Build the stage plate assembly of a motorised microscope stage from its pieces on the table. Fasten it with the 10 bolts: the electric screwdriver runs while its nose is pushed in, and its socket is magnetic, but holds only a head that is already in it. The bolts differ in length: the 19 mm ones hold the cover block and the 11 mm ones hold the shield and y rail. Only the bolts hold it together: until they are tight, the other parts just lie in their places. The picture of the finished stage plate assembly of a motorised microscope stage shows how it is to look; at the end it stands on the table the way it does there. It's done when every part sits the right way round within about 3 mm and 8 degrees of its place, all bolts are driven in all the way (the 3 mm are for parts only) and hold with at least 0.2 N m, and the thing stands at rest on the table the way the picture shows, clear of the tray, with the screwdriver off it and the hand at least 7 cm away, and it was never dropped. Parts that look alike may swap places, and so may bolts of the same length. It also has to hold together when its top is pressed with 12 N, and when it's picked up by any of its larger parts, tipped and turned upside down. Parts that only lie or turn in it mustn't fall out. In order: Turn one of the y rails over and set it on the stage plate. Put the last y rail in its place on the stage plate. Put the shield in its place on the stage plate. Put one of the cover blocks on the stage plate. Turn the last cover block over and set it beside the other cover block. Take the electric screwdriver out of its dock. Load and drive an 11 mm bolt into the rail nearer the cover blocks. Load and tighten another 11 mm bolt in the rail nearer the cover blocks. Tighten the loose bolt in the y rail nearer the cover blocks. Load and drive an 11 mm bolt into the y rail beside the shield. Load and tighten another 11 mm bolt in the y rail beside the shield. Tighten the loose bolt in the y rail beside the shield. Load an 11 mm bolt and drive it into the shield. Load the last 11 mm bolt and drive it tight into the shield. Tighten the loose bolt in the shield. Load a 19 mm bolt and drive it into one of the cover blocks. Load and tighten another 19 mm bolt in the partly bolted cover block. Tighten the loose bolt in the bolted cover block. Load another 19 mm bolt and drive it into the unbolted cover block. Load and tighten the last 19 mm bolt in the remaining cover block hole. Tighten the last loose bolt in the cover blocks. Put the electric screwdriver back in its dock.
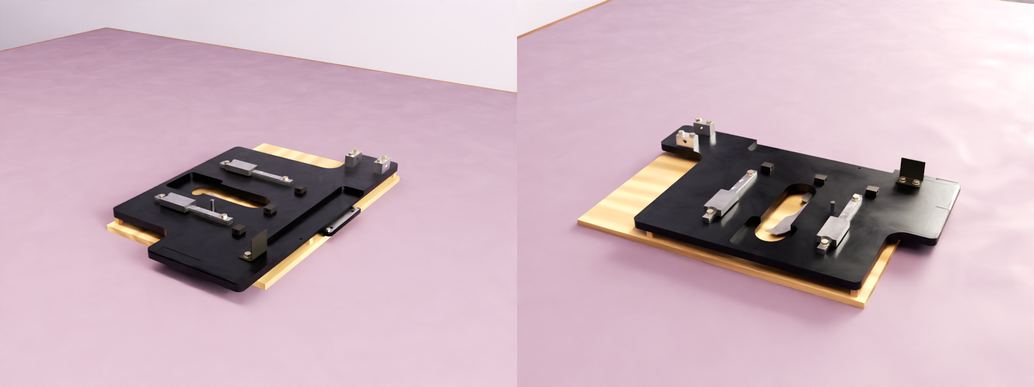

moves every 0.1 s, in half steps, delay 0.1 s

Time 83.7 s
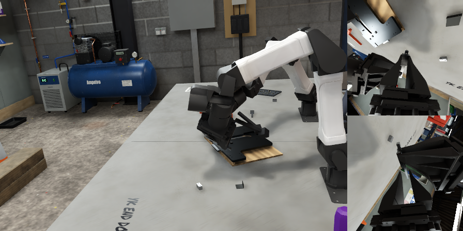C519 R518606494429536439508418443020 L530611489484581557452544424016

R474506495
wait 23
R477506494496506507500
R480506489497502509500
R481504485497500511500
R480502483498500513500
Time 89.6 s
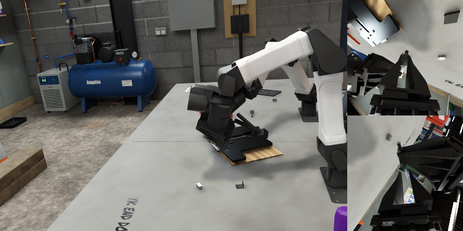C519 R517606493428533439512419443020 L529611488482581556452542423016

hold
hold
R477496486
hold
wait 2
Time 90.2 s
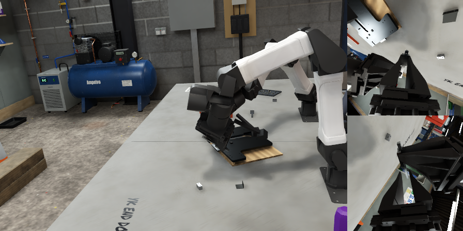C519 R517606493428532438512419443020 L528611488481581555452541423016

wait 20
R479498485492504509500
R480498483
R480498481492502509500
R480498481491502511500
R480496481
R480496481
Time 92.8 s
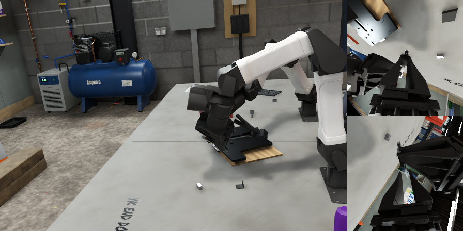C519 R516606492428531438513418444020 L528612487481581555452541422016

hold
hold
hold
hold
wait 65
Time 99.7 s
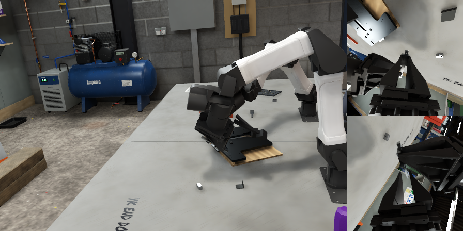C519 R516606492428530438514418444020 L527612487480582554452540422016

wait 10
R483498484494502508494
R488498489495502506500 L531488528512508490500
R496502499499502502500 L506494513505502496500
R497482503 L498496507504500499500
R493454504497500505500 L497496505502500499500
R491444505496500507500
R491442505
hold
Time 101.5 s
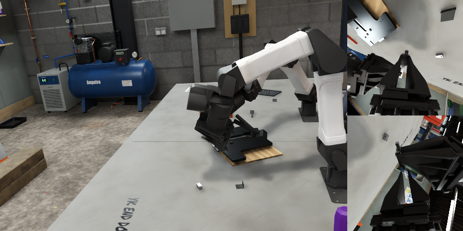C519 R516605492428530438514418445014 L527612487479582554452539422016

hold
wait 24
R494448500
R489472497493500506500
R483500493492500502500
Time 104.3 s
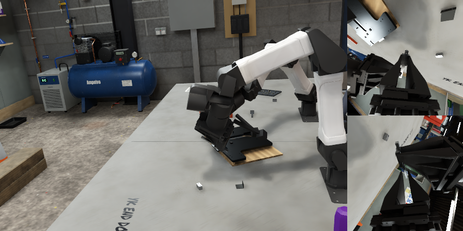C519 R516605492428530438514418444014 L527612487479582554452539422017

R481506491492500500500
R476506490490500501500
R474506491
R474504491489502503500
R475502493 L505494511
hold
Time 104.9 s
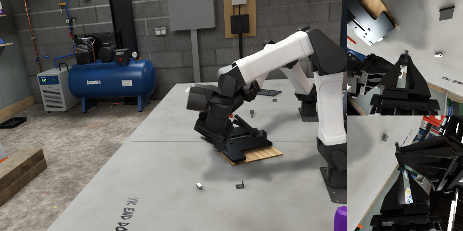C519 R515605492429530437514417446014 L526612486478582553452538421016

hold
hold
hold
R480502496
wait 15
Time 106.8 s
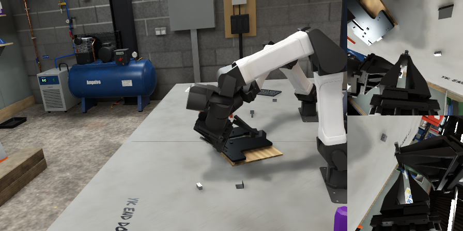C519 R514605491428529436514416447014 L525612486477582553452537421016

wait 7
R478504496495502504500
R476504497493500506500
R474504497
R472504498
R470502499492502509500
R470502499
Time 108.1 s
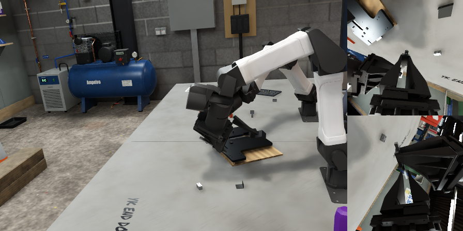C519 R514605491429527435515416448014 L525612486477582552452537421016

hold
hold
L517494516508504491500
hold
hold
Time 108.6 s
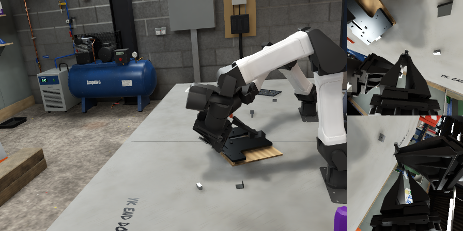C519 R513605491429526434516416449014 L525612485476582552452536420016

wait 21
R473504502
R468504505495508506500
R464504507496510507500
R461502508
R457502509495512510500
L520494519
hold
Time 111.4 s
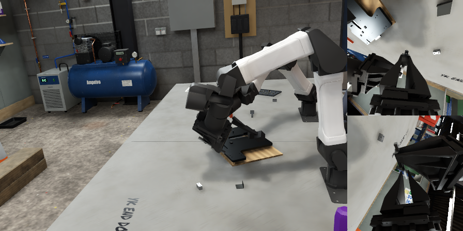C519 R513605491429525434517415449014 L524612485475582552452536420016

hold
hold
hold
hold
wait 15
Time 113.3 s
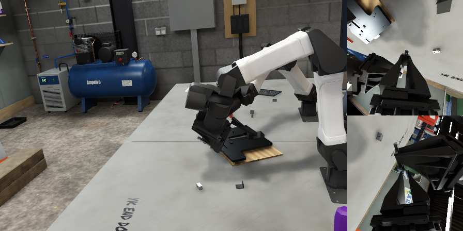C519 R512605490428524434518415450014 L523612485474582552451535420016

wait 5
R464504511
R461504510498510509500
R459504510
R455504509499510511500
R455502511
hold
hold
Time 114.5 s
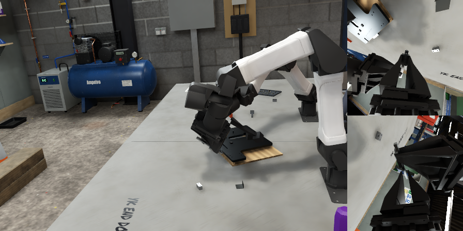C519 R511605490428523434519415450014 L523612485473582551451534420016

hold
R462504513
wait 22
R464504511
R465504508497506509500
R466502504497504509500
R464500505495502512500
R462498505
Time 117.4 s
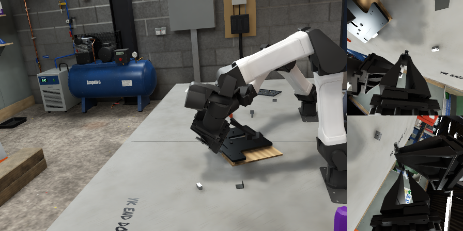C519 R511605490429522434520415450014 L522612484473582551451534419016

R461498508
hold
hold
hold
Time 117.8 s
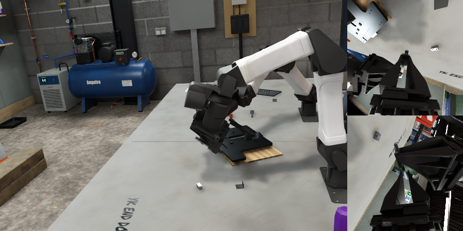C519 R510604489430521432522415451014 L522612484472582550451533419016

hold
R464500511497510509500
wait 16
R466500510
hold
hold
hold
R465500508
R462498507494512508500
R460496506495514510500
R458496506495516510500
hold
R459496508495516510500
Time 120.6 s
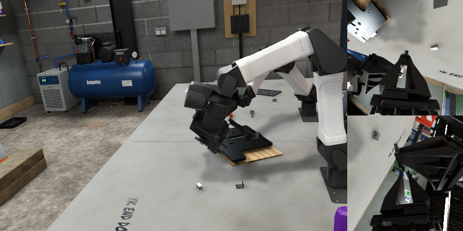C519 R510604489430521432522415452014 L521612484471582550451533419016

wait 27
R467496508496514507500
R483496505497508505500
R496496501498502501500
R498496501500500500500
hold
R498498501
hold
hold
hold
hold
R488500502499504502500
R482504501497508505500
R475504501
R473504500498510507500
R471502500
hold
hold
hold
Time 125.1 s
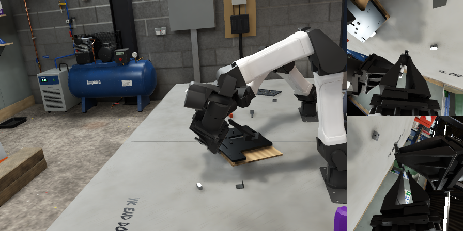C519 R510604488430520431523415452014 L521612484471582550452532419016

R473502502
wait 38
L545496532
R480504502497508505500 L537498526510508484500
R488504502499506502500 L527498519507506489500
R494504502501504502500 L514498512505504494500
R501502502500500500500 L504500505504502499500
R501502504 L501500504502500499500
L501500504
hold
hold
R501504504
hold
hold
hold
hold
hold
hold
hold
hold
hold
hold
hold
hold
hold
hold
hold
hold
hold
hold
hold
hold
hold
R501504504500502500486
hold
hold
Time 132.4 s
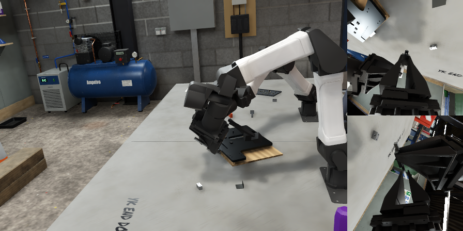C519 R510604488430520431523415453005 L520611483470582549452532418017

hold
hold
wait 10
L502500506504502499515
L502500506504502499509
